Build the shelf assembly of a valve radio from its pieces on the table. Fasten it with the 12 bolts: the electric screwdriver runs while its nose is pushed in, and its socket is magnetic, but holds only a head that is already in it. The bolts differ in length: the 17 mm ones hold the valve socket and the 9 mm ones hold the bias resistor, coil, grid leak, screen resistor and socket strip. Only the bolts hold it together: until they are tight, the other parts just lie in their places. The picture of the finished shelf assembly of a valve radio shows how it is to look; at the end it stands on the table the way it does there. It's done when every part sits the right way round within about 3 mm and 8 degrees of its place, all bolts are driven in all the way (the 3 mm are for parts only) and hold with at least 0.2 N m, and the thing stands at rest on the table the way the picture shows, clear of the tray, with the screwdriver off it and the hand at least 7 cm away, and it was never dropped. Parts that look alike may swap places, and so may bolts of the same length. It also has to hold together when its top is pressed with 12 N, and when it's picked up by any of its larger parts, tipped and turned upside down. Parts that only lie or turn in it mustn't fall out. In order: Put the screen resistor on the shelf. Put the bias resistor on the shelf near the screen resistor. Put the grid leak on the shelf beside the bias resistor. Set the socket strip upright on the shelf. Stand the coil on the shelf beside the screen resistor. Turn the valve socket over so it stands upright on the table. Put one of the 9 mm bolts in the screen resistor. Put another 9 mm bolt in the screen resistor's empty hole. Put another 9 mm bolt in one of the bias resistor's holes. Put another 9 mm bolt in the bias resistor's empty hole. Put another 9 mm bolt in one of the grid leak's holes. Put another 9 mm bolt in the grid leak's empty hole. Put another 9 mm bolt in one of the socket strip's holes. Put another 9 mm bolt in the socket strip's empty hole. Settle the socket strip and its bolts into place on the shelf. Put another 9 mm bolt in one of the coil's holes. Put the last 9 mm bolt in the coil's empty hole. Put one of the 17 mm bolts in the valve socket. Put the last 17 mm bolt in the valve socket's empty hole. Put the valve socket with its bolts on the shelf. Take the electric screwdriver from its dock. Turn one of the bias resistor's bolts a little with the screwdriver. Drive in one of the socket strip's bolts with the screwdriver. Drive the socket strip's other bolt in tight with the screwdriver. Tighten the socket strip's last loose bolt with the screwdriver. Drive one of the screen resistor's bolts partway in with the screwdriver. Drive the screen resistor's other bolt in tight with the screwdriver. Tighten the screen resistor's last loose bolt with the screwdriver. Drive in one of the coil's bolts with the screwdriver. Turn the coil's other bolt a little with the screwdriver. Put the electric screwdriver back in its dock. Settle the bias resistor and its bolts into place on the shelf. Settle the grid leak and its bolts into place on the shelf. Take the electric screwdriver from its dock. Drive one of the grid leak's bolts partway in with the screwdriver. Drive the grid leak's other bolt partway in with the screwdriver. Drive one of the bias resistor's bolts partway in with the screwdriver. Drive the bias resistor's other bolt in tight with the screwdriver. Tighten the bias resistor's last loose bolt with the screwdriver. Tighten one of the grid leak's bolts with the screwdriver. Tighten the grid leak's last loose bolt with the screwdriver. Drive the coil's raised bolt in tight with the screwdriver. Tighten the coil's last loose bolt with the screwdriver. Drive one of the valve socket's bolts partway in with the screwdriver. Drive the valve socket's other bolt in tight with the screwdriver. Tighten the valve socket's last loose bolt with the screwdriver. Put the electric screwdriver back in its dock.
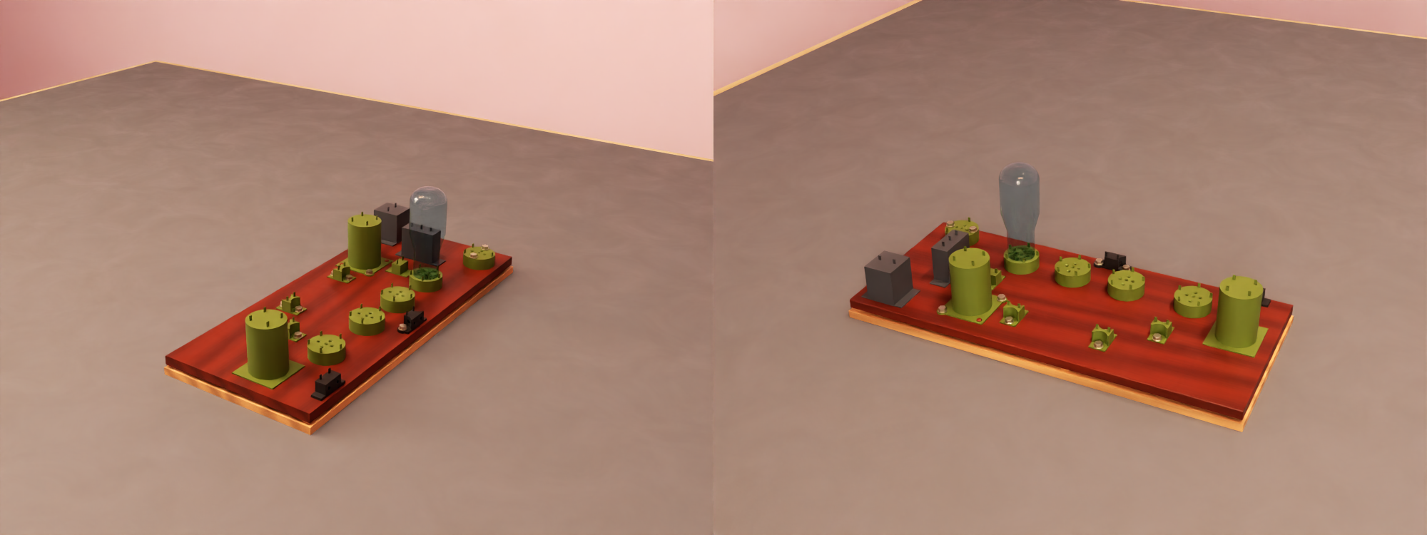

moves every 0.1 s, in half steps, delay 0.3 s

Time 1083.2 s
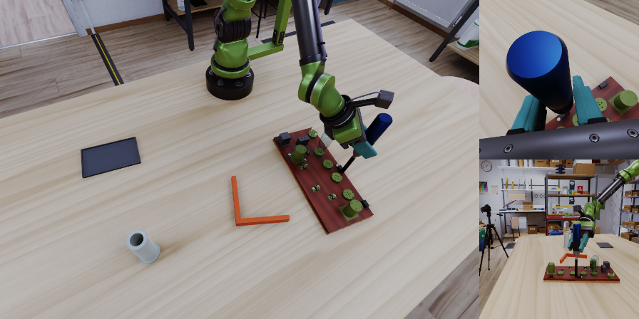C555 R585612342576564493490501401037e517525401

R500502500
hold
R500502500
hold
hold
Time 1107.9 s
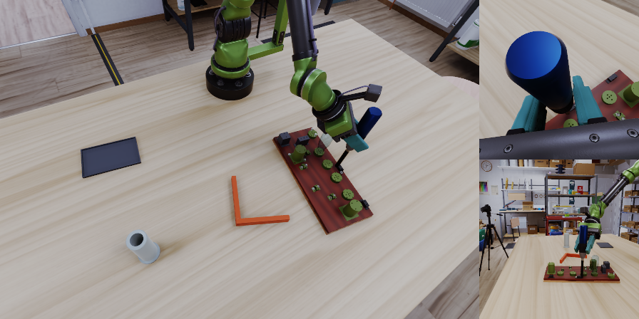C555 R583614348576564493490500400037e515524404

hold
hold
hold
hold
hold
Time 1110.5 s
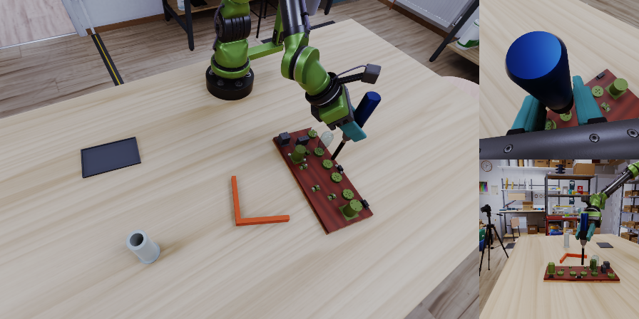C555 R573602346576564492490500400037e510520410

R477522495
R492520498
R497512499
R500504500
hold
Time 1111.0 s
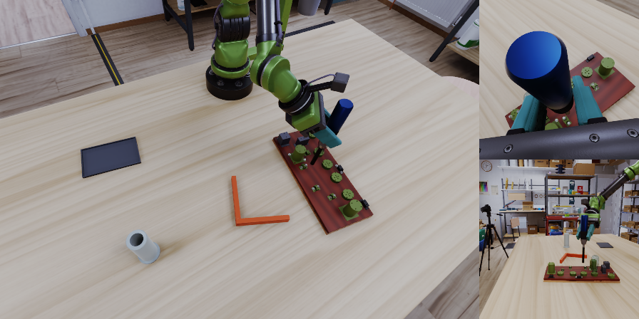C555 R562606343576565493490501400037e508521408

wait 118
R498500501
R497504506
R494508515
R495510516
R496512514
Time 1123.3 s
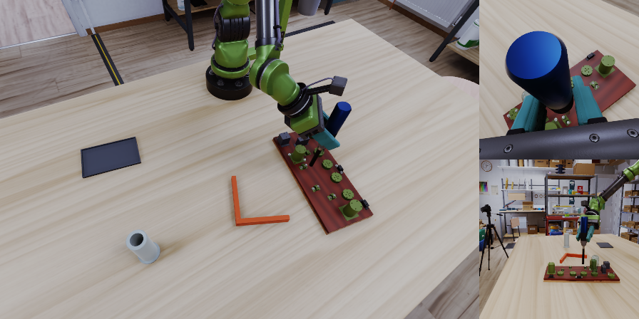C555 R562607343576565493490501400037e508521407

R498512508
R497512504
R498510501
R500506500
R500502500
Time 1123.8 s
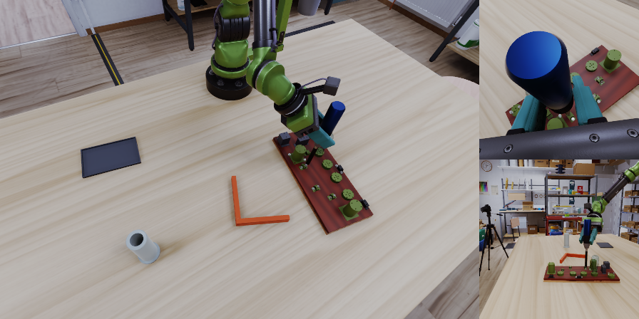C555 R561611347576565493490501400037e508521407

R500502500
hold
hold
R499498498
R498498496
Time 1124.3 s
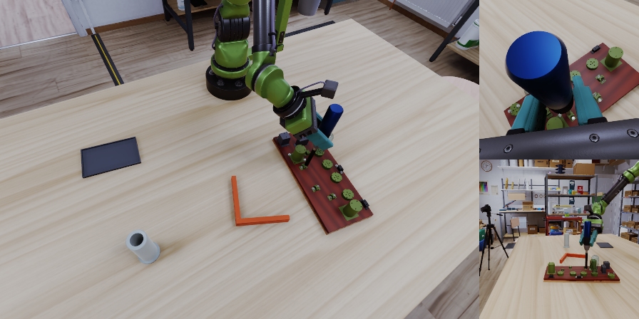C555 R560612347576565493490501400037e508521406

hold
hold
R499500498
R498500496
R498502496
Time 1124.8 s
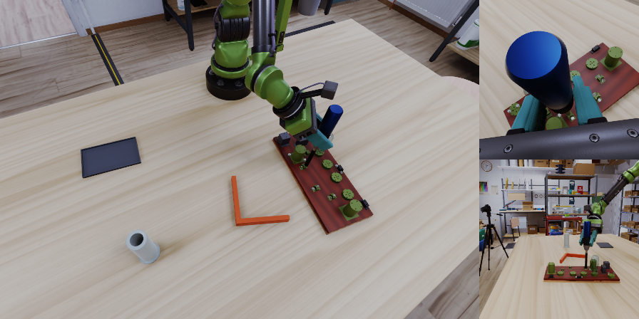C555 R560612346576565493490501400037e508521406

hold
hold
hold
hold
hold
